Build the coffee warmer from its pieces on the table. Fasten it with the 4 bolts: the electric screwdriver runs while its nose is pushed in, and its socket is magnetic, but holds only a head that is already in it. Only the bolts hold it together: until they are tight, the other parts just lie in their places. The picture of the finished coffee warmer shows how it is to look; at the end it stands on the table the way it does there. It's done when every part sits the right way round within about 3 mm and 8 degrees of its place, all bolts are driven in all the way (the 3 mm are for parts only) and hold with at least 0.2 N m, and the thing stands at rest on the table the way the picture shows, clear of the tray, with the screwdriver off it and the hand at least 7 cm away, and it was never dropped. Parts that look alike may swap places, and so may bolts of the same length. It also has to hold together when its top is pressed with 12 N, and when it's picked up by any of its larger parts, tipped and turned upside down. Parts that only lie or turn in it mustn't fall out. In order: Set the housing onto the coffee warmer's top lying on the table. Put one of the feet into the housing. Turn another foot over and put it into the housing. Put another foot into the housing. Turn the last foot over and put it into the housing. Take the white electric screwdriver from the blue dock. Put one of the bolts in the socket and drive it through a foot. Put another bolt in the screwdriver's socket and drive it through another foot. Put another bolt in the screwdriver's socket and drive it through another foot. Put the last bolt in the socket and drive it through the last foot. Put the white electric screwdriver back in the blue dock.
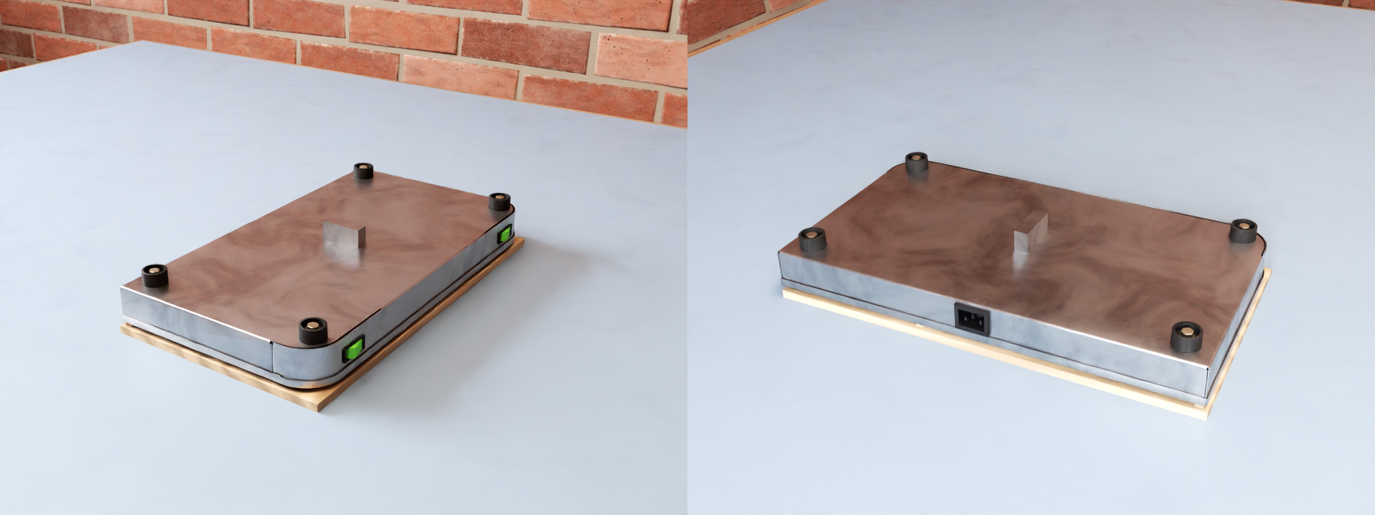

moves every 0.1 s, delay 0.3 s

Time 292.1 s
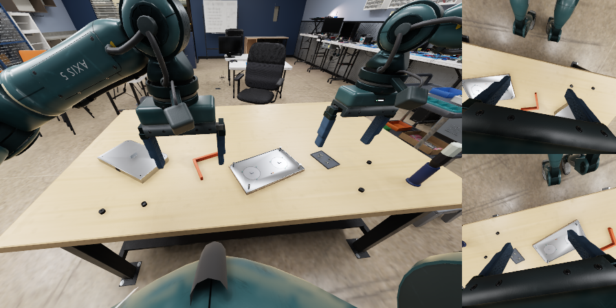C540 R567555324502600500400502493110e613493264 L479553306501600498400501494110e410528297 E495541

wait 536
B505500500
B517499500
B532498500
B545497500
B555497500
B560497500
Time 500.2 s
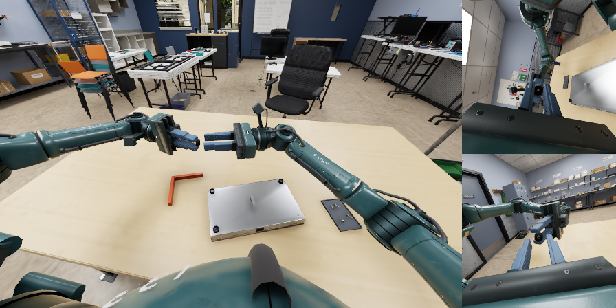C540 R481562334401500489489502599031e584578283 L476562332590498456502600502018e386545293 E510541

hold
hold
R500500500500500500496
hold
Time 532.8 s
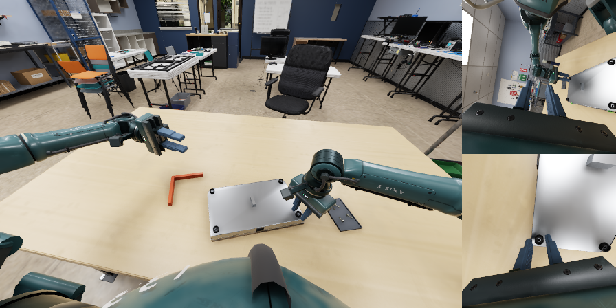C540 R555613312501600498452502588026e618551269 L468562331590498456503600502028e383544290 E510541

R543473501
R545473500
R546474500
R547474501
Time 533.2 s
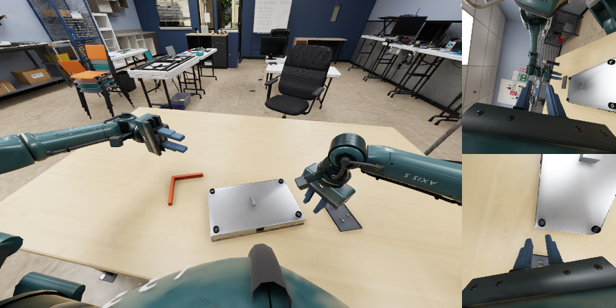C540 R568601313501600499452502588026e624545261 L468562332590498456503600502028e383544290 E510541

R547474501
R545474499
R545474499
R544476500
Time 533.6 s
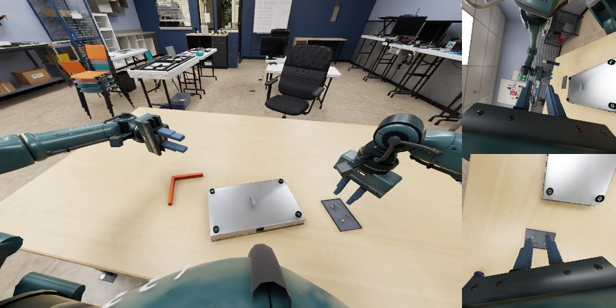C540 R587590313501600499452502588026e630541249 L468562332590498456503600502028e383544290 E510541

R541479501
R535482501
R525486501
R515491501
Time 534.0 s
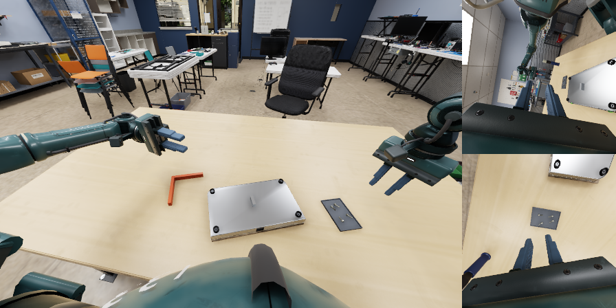C540 R606579312500600498452502588026e632538242 L468562332590498456503600502028e383544290 E510541

R507496501
hold
hold
hold
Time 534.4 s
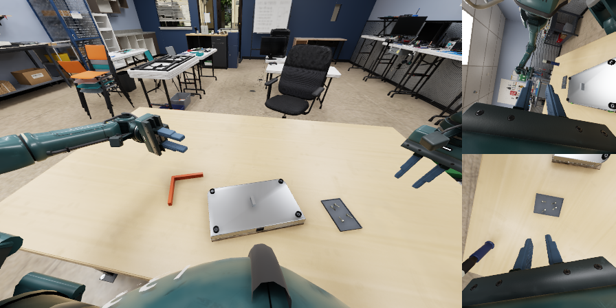C540 R613575313501600498452502588026e633538240 L468562332590498456503600502028e383544290 E510541

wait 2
B500497500
B500494500
B500490500
B500488500
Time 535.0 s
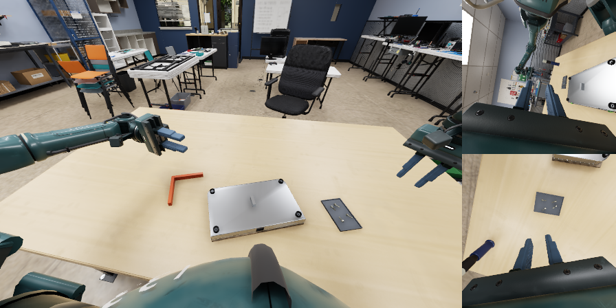C540 R613575313501600498452502588026e633537240 L468562332590498456503600502028e383544290 E510541

B500485500
B500482500
B500479500
B500476500
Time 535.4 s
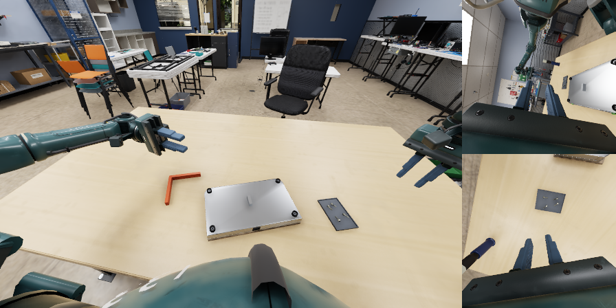C540 R613575313501600498452502588026e633537240 L468562332590498456503600502028e384544289 E510541

B500474500
B500471501
B500469501
B500467500
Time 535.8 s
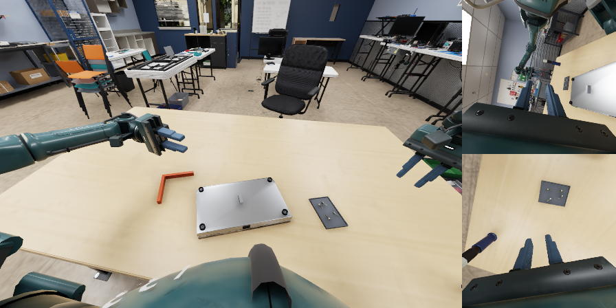C540 R613575313501600498452502588026e634537240 L468562331590498456503600502028e385544289 E510541

B500466500
B500464500
B500462500
B500461500
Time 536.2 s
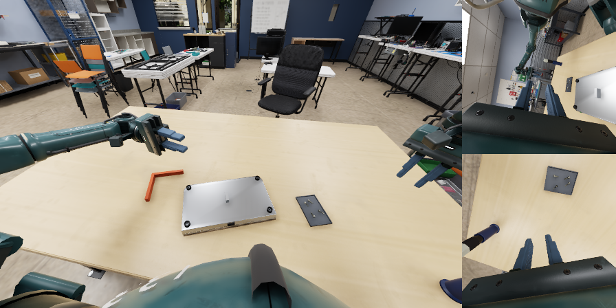C540 R613575313501600498452502588026e633537240 L468562332590498456503600502028e383544290 E510541

B501460501
B501460501
R500500500 B500460500
B500460500
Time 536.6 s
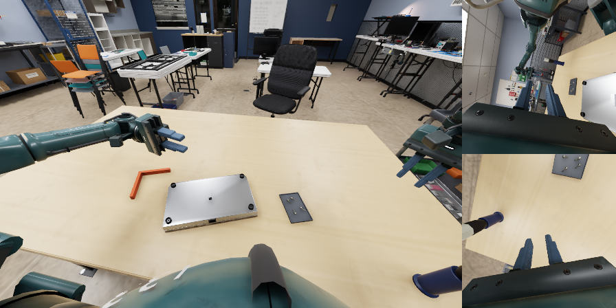C540 R613575313501600498452502588026e633537240 L468562332590498456503600502028e383544290 E510541

B500459500
B500459500
B500460500
B500461501
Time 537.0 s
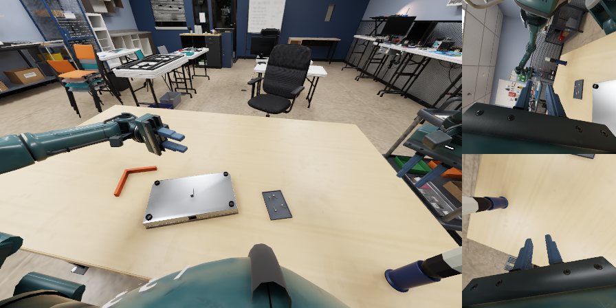C540 R613575313501600498452502588026e635538240 L468562332590498456503600502028e385544289 E510541

B500462501
B500464500
B500466500
B500467500
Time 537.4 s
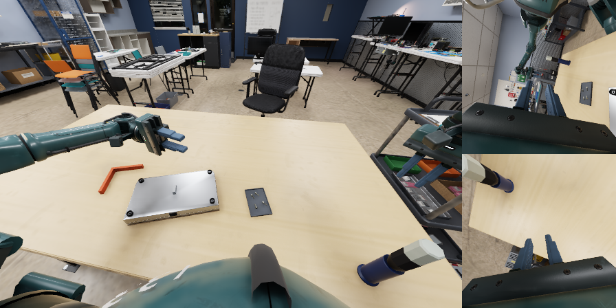C540 R613575313501600498452502588026e634537240 L468562331590498456503600502028e385544289 E510541

B500469500
B500471500
B500473501
B500475501
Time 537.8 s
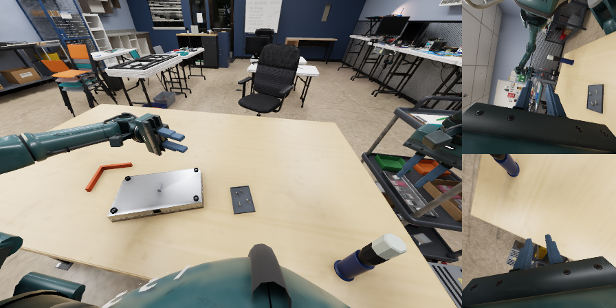C540 R613575313501600498452502588026e632537240 L468562332590498456502600502028e383544290 E510541

B500478500
B500482500
B500485500
B500487500
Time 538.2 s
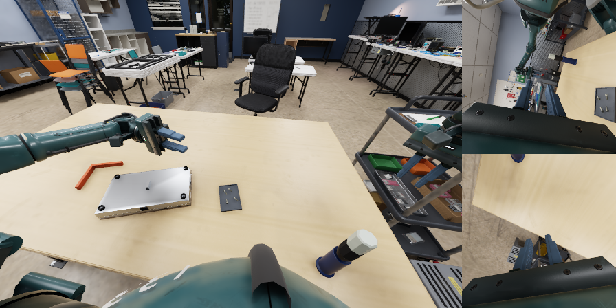C540 R613575313501600498452502588026e633537240 L468562332590498456502600502028e384544289 E510541

B500490500
B500494500
B500497500
hold
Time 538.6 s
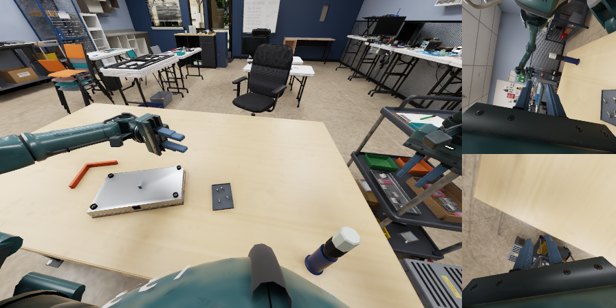C540 R613575313501600498452502588026e632537240 L468562332590499456502600502028e383544290 E510541

hold
hold
hold
hold
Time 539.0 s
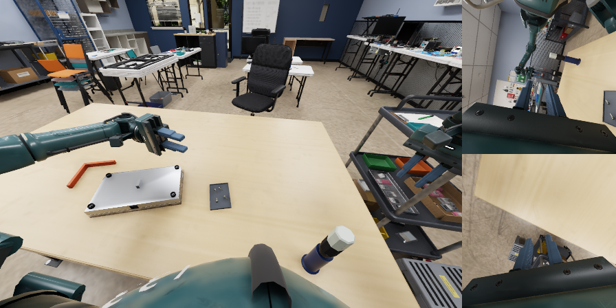C540 R613575313501600498452502588026e633537240 L468562332590498456503600502028e383544290 E510541

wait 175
L503500498502501500504
L507500495504504499500
L515501489509509499503
L524503482516515498500
L533503475521521497503
L538503472525524497500
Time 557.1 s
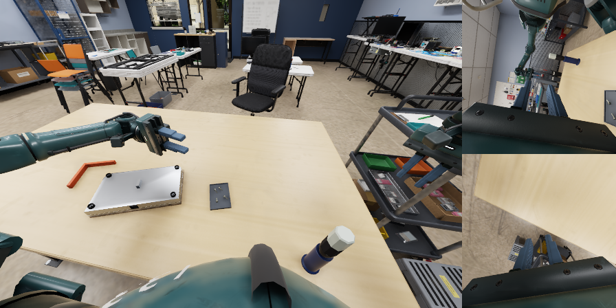C540 R613575313501600498452502588026e633537240 L471562329587501451504600508031e385545292 E510541

L541503471527526497500
L541503471528527496500
L541504472528527496505
L541505472528526496500
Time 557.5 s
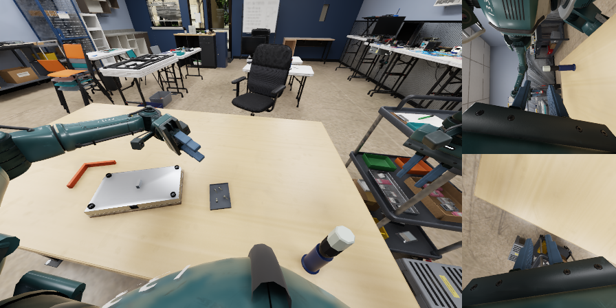C540 R613575313501600498452502588026e633537240 L485563320570516430514593534034e396544303 E510541

L541505472528526496503
L541505473528526497500
L542505474528526497503
L542504476527526496500
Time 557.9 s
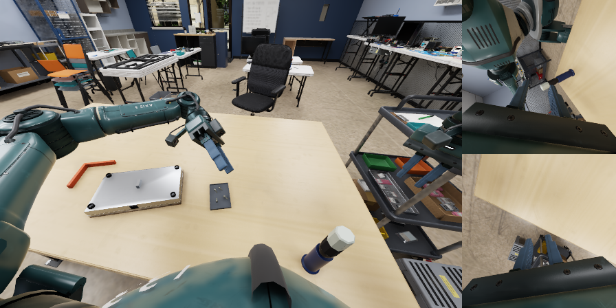C540 R613575313501600498452502588026e633537240 L505564306538547420541568560042e415539314 E510541

L542503477527526496503
L542503478528526496500
L543502478528526496503
L544502479528526496500
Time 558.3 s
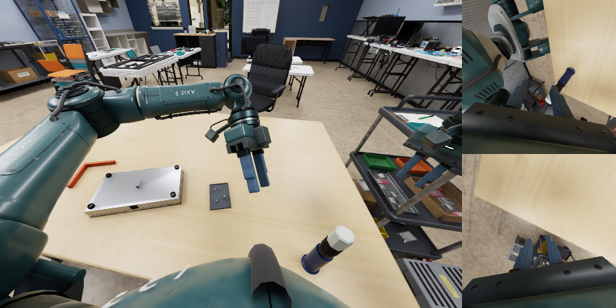C540 R613575313501600498452502588026e632537240 L521565296515572433565544562048e440529319 E510541

L545502480528526496503
L545501481528526496500
L541503484525523496500
L533507488520519496500
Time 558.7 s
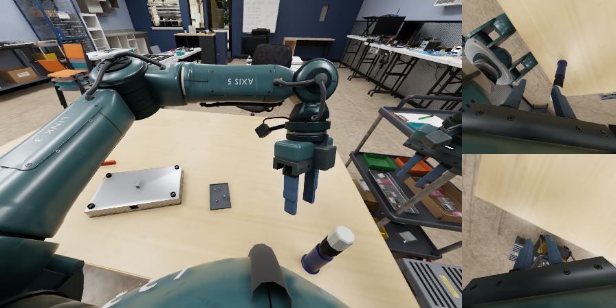C540 R613575313501600498452502588026e632537240 L542566285498595470591514540054e466517313 E510541

L522510493513513497500
L510512497
L502510500501501500505
hold
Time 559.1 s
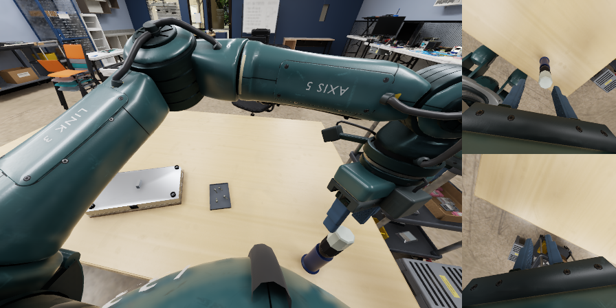C540 R613575313501600498452502588026e632537240 L555568279498600498599502516054e483511303 E510541

L500501500500500500497
hold
hold
L500500500500499500507
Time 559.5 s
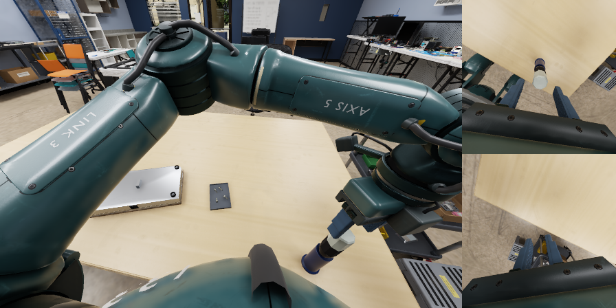C540 R613575313501600498452502588026e632537240 L557571278498600501599501514059e484512303 E510541

hold
hold
hold
hold
hold
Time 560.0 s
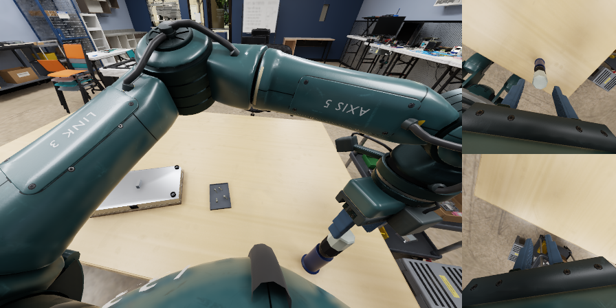C540 R613575313501600498452502588026e632537240 L557571278498600501599501515056e484511303 E510541

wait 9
L501504500500501499500
L502509500500502499497
L502517500500502500507
L501525500500502501494
L501530500500501500500
L501532500500500500496
L501530500
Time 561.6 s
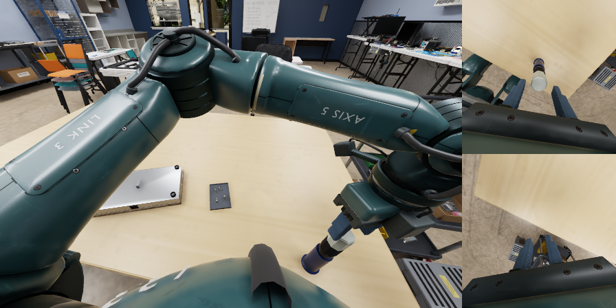C540 R613575313501600498452502588026e633537240 L557577278499600501599501512053e486515303 E510541

L500528499
L500524500
L500519500
L499513501
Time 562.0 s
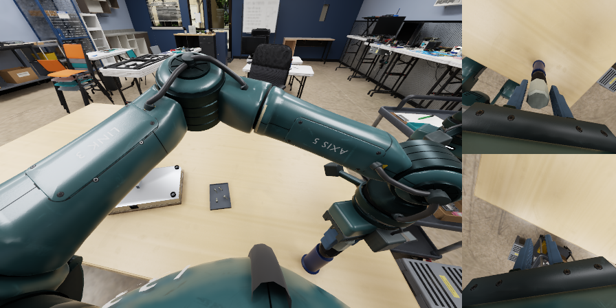C540 R613575313501600498452502588026e632537240 L558590278499600501599501512045e488521304 E510541

L499508500500500500503
hold
L500502500500500500496
L500502500500500500460
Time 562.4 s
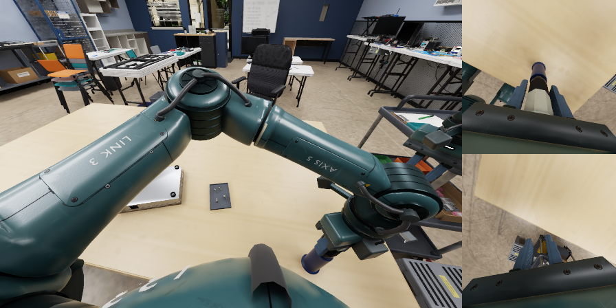C540 R613575313501600498452502588026e632537240 L557597278499600501599501512047e488523304 E510541

L500502500500500500460
L500502500500500500464
hold
hold
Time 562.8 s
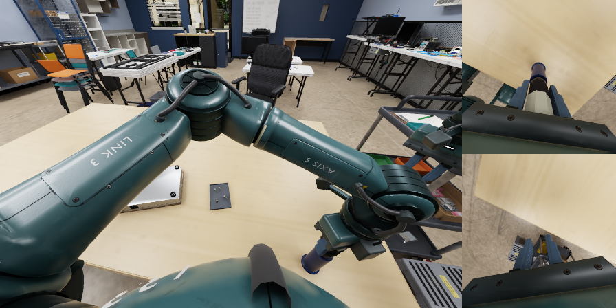C540 R613575313501600498452502588026e633538240 L557597278499600501599501512033e488523305 E510541

hold
hold
L501502500
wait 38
L501498500
L501492500
L501481499
L500470499
L501463500
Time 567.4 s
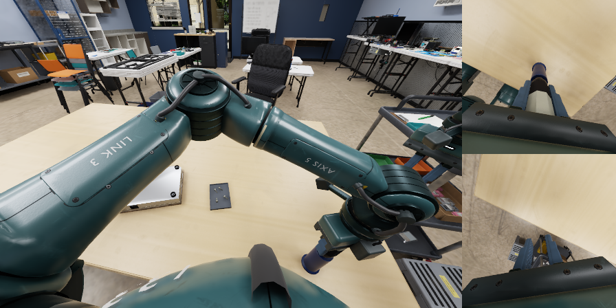C540 R613575313501600498452502588026e632537240 L557597278498600501599501512033e488523304 E510541

L501462501
L498463501
L494464502500499500500
R496501500500499500500 L487466506500497500500
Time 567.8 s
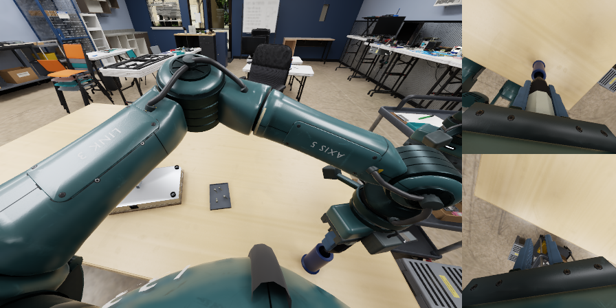C540 R613575313501600498452502588026e632537240 L558584278499600501599501512033e486516304 E510541

R491503501500498500503 L478470510500494500500
R480507503500495500500 L466478515500492500500
R468510505500491500496 L457485520500490500500
R458513508500488500500 L451490523499488501500
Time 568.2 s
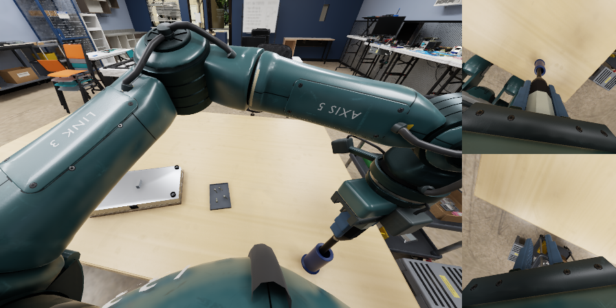C540 R611576313501600499451502587029e632538241 L552568281499600501599501516033e479509305 E510541

R452515511500487500496 L450492524499488501500
R450517510500486500500 L450494523500488501500
R450519509500486500500 L449495522500488500500
R450518508500486500500 L449495523500488500500
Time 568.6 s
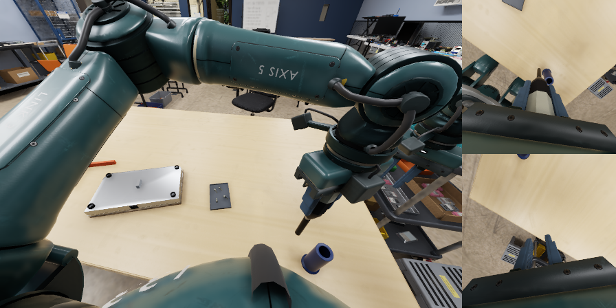C540 R598580315501600499440502580021e630539249 L536564289499600501595501530033e459506311 E510541

R448518507500486501497e482505532 L449495524500488501500
R447518508500486501507 L450496524500488501500
R447518509500486500500 L450495524500487501500
R447518509500486500500 L450495524500487500500
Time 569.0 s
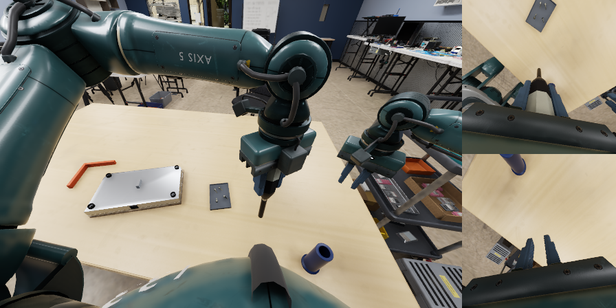C540 R573589319502600498423502564018e623542262 L512561300499600501588500548033e436506312 E510541

R447518509501486500497 L450495523500488500500
R447518509501485501500 L450496522500488501500e454507482
R446517509500485501500 L450497523500488501500
R447516509500486500500 L451496523500488501500
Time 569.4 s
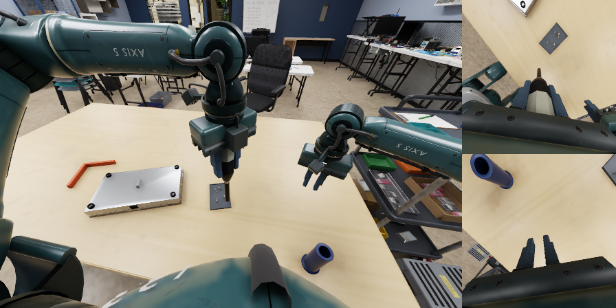C540 R551596323502600499412502547017e611546277 L491560310499600500578500563033e414509307 E510541

R449516508500486500500 L451495522500488500500
R450516507500486500500 L451494522500488500500
R450517508501486500496 L451494522500488501500
R449517510501486501500 L453494522500489501500
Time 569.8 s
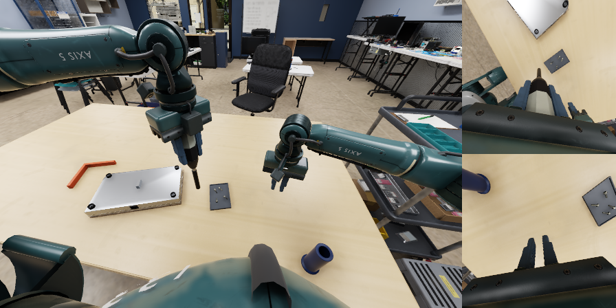C540 R531603326502600499404502529015e595550289 L473559319499600500567501574033e397514298 E510541

R448516510500486501496 L457495519501490500500e481507481
R448516510500486500500 L466496515501492500500
R448516509501486500500 L477497510500494501500
R454517508501487501500 L488498506500497501500
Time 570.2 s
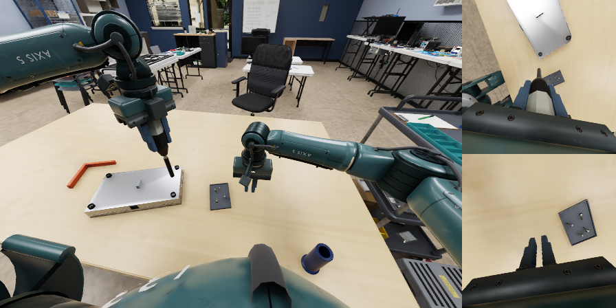C540 R509610330502600499400502509009e575553296 L452557328499600499554501584033e386519290 E510541

R462518507501489501500
R476517505500493500500
R489515503
R499510502
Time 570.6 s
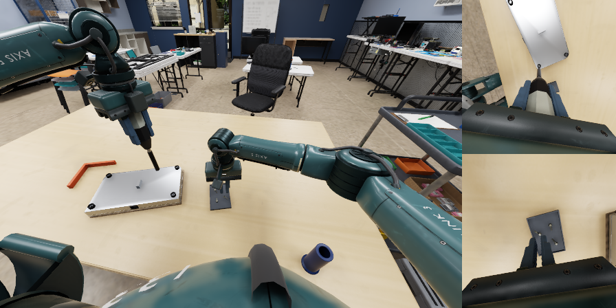C540 R488617333502600500401502489010e554556298 L444556332498600500548501588033e384520287 E510541

R501505501501500501500
hold
hold
hold
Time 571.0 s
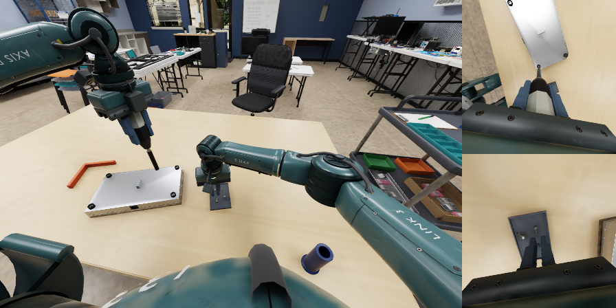C540 R484623334502600500401502485010e550558297 L444556332498600500548501588033e384520287 E510541

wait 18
R500501498
R501502496
R502503495
R502503495
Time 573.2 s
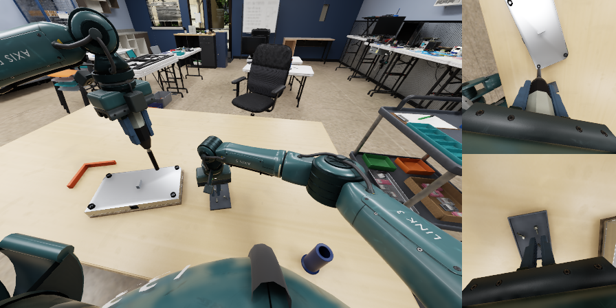C540 R484623334502600500401502485010e550558297 L444556332498600500548501588033e384520287 E510541

R501503495
R501504498
R501506499
R500506500
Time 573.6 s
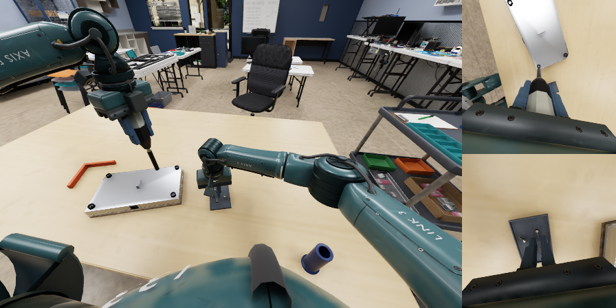C540 R484624332502600500401502485010e552559297 L444556332498600500548501588033e384520287 E510541

R500505499
R500505499
R500505500
R500505500
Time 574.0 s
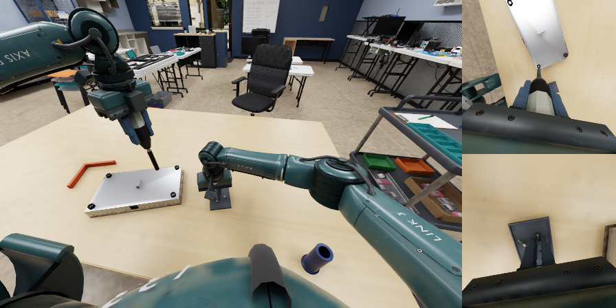C540 R485626331502600500401502485010e552560297 L444556332498600500548501588033e384520287 E510541

R500503500
R500500500
hold
hold
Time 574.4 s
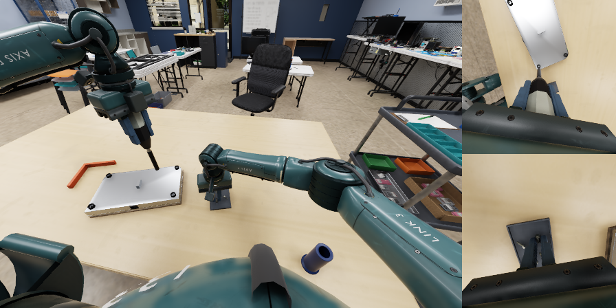C540 R485628332502600501401502485010e552561297 L444556332498600500548501588033e384520287 E510541

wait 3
R500500500500500500497
hold
hold
R500500500500500500497
